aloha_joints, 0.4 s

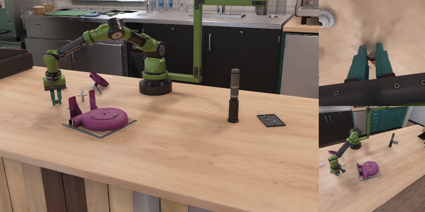R joints 6 60 -54 83 22 71 51, 373 -332 21, -11 -11 -99, 71 -71 0, 17. Camera 1647 826 614, -84 -41 -36, -43 90 -2
[0.099, 1.045, -0.940, 1.441, 0.385, 1.243, 0.885, 0.18]

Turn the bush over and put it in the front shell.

[0.027, 0.904, -0.961, 1.539, 0.418, 1.241, 0.905, 0.15]
